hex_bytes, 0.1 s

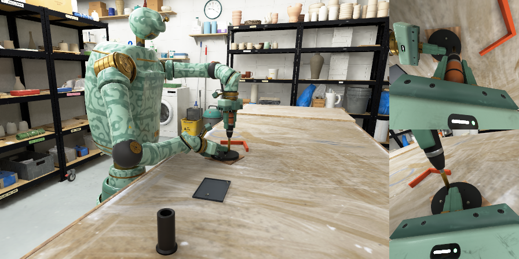R 135 340 1083, 81 28 51, 53 1 -85, 0. L 159 242 1118, 0 100 0, 82 0 57, 32. Base. Camera 385, 0 23 97, 100 0 0

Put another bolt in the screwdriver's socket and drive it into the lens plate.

800800800800800800FEF800800800800800800CD0800800800
